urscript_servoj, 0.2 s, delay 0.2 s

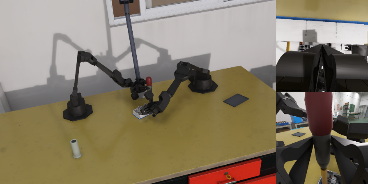R joints 87 17 122 47 -59 151, 217 25 171, 67 74 0, 74 -67 1, 31. L joints 50 57 55 58 95 -118, 251 -30 39, -83 -33 -46, 36 -93 1, 0. Camera 1875 -343 1095, -86 15 -49, 23 97 -10
servoj([1.5102, 0.3000, 2.1207, 0.8138, -1.0253, 2.6291]) # right
rq_move(135) # right
servoj([0.8781, 0.9927, 0.9522, 1.0130, 1.6596, -2.0574]) # left
rq_move(255) # left

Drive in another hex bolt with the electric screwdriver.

servoj([1.5097, 0.3037, 2.1211, 0.8120, -1.0270, 2.6334]) # right
rq_move(175) # right
